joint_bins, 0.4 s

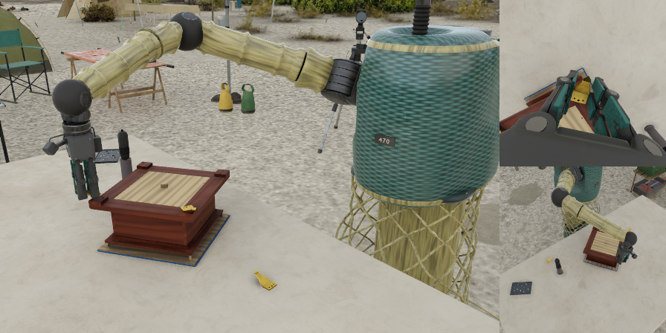R joints 120 47 46 77 -65 -75 37, 862 -466 184, 0 0 -100, -31 -95 0, 28. Torso joints 572. Base. Camera 1361 551 661, -68 -63 -37, -67 74 -1

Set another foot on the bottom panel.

128 130 125 134 126 133 131 46 128 128 128 128
